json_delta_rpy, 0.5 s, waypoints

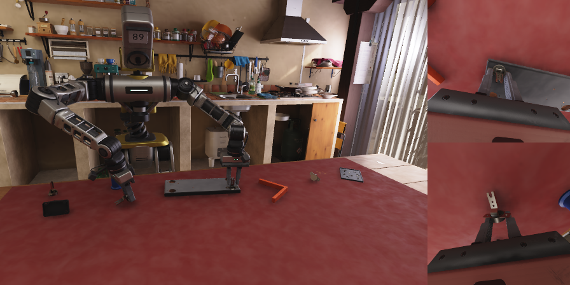R 444 -65 791, -10 26 -96, -93 -37 0, 28. L 450 343 808, -2 -1 -100, -15 -99 1, 26. Base. Camera 1374 -46 1274, -91 30 -29, 30 95 3

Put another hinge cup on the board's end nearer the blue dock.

{"right": {"position": {"x": 0.6, "y": -1.2, "z": 79.7}, "rotation": {"roll": 1.9, "pitch": -5.1, "yaw": 10.6}, "grip": 0.16}, "left": {"position": {"x": 0.3, "y": 0.1, "z": 9.1}, "rotation": {"roll": 0.0, "pitch": -0.3, "yaw": 0.0}}, "base": {"forward": -0.1, "left": 0.0, "turn_left": 0.0}}
